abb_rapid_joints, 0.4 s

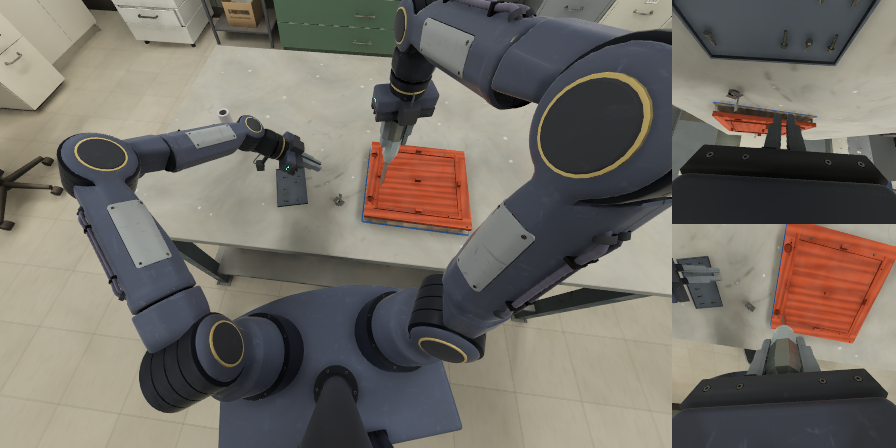R joints -53 20 -52 93 -4 75 5, 434 -202 272, 0 0 -100, -2 -100 0, 34. L joints 14 64 35 78 -4 42 93, 557 -33 71, -2 -75 -67, 100 -4 3, 7. Torso joints 456. Base. Camera 36 -10 690, 45 -7 -89, -16 -99 0
T_ROB_R: MoveAbsJ [-53.1,20.5,-52.3,93.1,-4.2,75.0,4.6], vmax, fine, tool0;
T_ROB_R: g_MoveTo 34.2;
T_ROB_L: MoveAbsJ [14.2,63.8,34.9,78.5,-3.9,41.9,92.7], vmax, fine, tool0;
T_ROB_L: g_MoveTo 6.9;
Set_torso [456.3];
Set_base [0.0,0.0,0.0];

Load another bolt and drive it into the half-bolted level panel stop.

T_ROB_R: MoveAbsJ [-57.4,12.2,-54.5,103.7,-10.8,70.9,8.1], vmax, fine, tool0;
T_ROB_R: g_MoveTo 1.0;
T_ROB_L: MoveAbsJ [-4.8,56.2,14.8,76.5,-18.9,50.8,111.1], vmax, fine, tool0;
T_ROB_L: g_MoveTo 11.9;
Set_base [-0.1,0.1,0.0];
